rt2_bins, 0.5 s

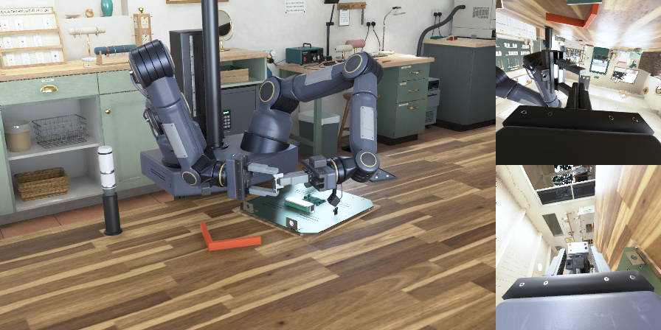R 488 -117 155, 86 52 -1, -4 5 -100, 48. L 496 -92 156, -24 -97 -5, 97 -24 -6, 1. Base. Camera 1546 -836 614, -81 50 -31, 53 85 -2

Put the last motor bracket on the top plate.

0 108 114 128 121 134 131 145 128 128 128 128 128 128 254 128 128 128
